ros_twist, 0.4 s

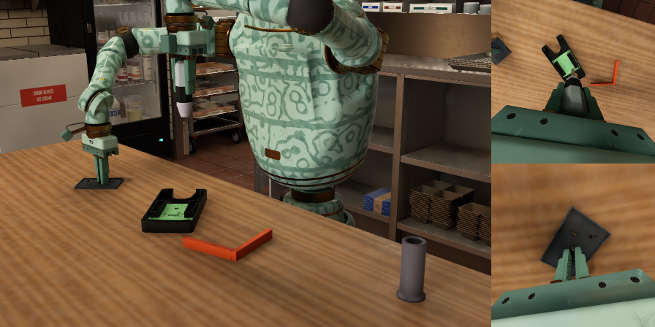R 513 -288 775, 0 0 -100, 5 -100 0, 9. L 480 74 1059, 1 0 -100, 0 100 0, 33. Base. Camera 1209 1150 1266, -61 -74 -28, -76 64 -2

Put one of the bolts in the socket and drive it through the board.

right_twist: {linear: {x: 0.003, y: 0.000, z: -0.004}, angular: {x: 0.00, y: 0.00, z: 0.00}}
right_gripper: {position: 0.000}
left_twist: {linear: {x: 0.000, y: 0.000, z: 0.000}, angular: {x: 0.00, y: 0.00, z: 0.00}}
left_gripper: {position: 0.023}
cmd_vel: {linear: {x: 0.000, y: 0.000}, angular: {z: 0.000}}
